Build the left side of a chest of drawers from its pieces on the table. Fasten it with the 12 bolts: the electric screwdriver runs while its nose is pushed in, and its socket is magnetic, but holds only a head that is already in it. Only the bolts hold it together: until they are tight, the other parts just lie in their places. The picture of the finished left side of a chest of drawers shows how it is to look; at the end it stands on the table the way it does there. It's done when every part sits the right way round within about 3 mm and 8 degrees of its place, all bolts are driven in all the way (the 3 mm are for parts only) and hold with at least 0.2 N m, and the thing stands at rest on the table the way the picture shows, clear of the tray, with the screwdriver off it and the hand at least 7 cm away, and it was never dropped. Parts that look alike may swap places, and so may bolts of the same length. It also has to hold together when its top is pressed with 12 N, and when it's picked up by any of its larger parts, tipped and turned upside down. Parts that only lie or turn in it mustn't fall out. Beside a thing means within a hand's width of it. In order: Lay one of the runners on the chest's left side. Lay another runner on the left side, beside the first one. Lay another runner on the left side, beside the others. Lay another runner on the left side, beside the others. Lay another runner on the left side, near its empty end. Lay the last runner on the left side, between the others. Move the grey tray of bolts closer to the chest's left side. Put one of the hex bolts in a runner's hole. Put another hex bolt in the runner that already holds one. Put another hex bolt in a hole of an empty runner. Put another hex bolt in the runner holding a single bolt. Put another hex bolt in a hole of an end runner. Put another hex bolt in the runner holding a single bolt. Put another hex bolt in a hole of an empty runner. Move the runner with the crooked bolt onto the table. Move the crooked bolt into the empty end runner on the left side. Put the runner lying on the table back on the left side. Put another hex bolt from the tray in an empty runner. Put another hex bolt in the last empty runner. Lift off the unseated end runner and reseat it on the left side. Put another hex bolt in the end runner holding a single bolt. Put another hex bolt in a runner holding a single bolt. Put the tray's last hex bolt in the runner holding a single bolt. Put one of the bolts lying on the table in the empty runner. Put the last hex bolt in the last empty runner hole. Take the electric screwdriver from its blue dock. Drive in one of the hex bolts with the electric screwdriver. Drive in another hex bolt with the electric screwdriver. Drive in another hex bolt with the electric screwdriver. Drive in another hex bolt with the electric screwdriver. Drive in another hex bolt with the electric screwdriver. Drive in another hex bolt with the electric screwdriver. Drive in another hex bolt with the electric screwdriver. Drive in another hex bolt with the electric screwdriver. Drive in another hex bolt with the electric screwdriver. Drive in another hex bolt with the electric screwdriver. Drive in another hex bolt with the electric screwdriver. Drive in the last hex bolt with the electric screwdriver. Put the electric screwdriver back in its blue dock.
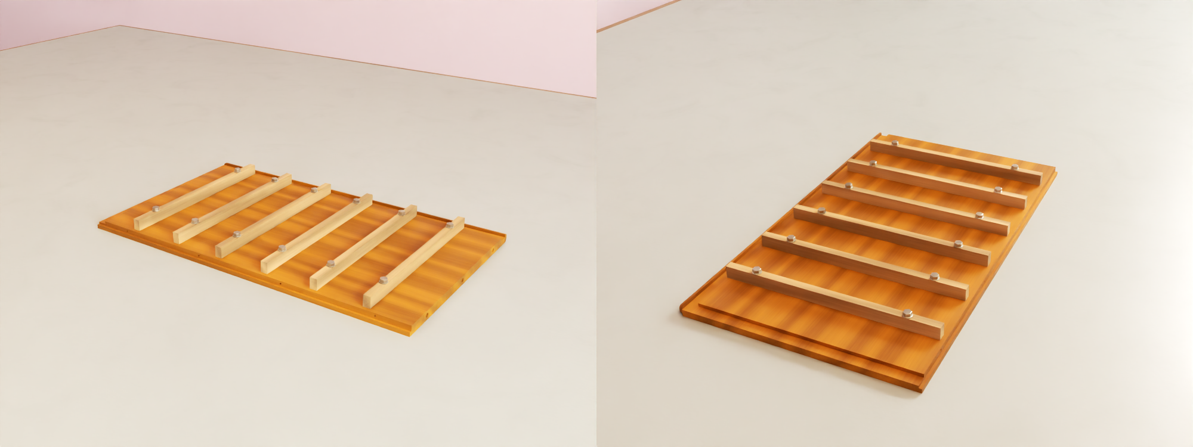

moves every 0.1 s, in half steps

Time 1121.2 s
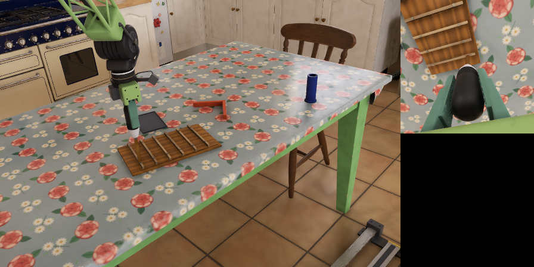C530 R441624476500600501544501410036e421476400

hold
R500508500
hold
hold
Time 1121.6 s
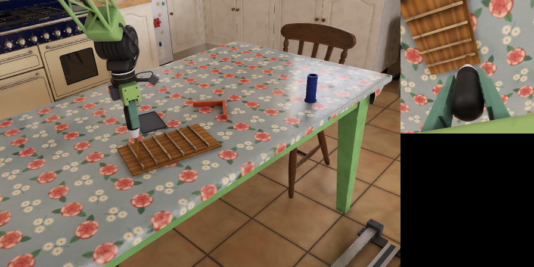C530 R441624476500600501544501410036e421476400

hold
hold
hold
hold
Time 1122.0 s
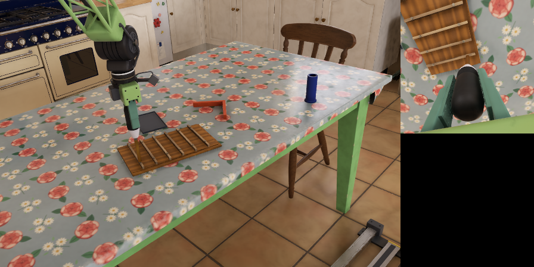C530 R441624476500600501544501410036e421476400

hold
R500510500
R502514500
R500516500
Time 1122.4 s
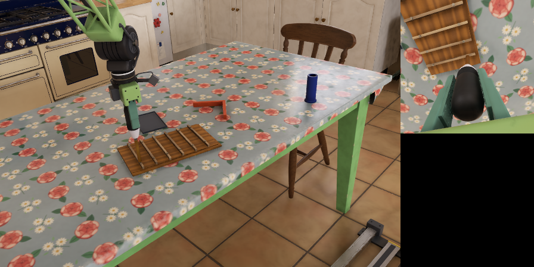C530 R441624476500600501544501410036e421476400

hold
R500518500
hold
hold
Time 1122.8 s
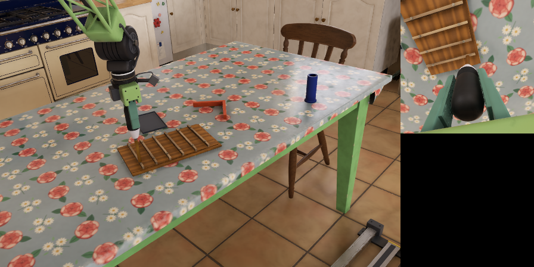C530 R441624476500600501544501410036e421476400

R500518498
hold
R500520498
hold
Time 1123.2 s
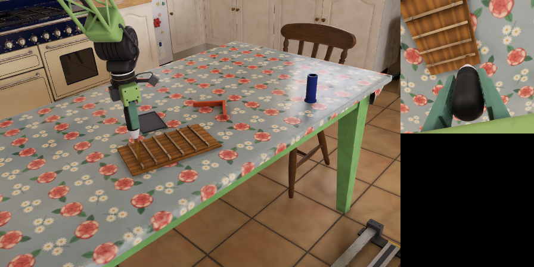C530 R441625476500600501544501410036e421476400

hold
hold
hold
hold
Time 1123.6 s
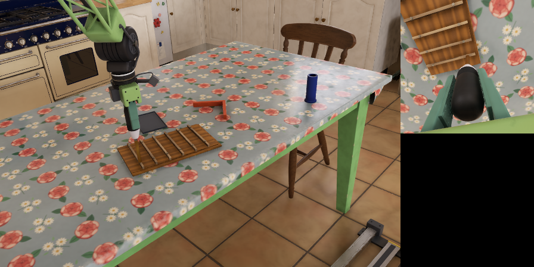C530 R441625476500600501544501410036e421476400

R502520500
hold
hold
hold
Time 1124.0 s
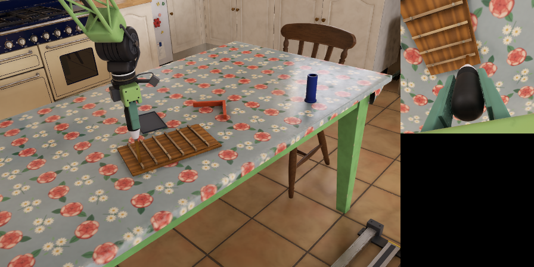C530 R442625476499600501544501410036e421477400

hold
hold
R500520500
hold
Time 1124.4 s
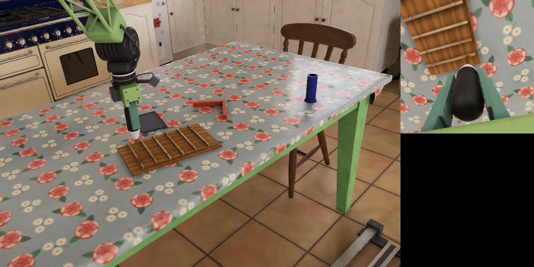C530 R442625476499600501544501410036e421477401

hold
hold
hold
hold
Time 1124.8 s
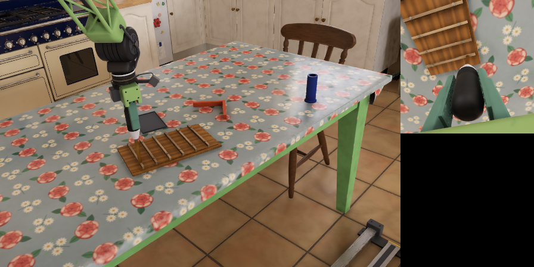C530 R441625476500600501544501410036e421477401

hold
hold
hold
hold
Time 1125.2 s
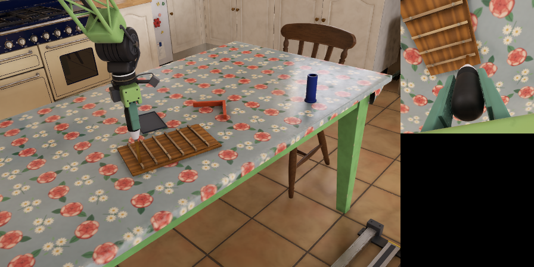C530 R442625476499600501544501410036e421477401

hold
R500518500
R500520500
hold
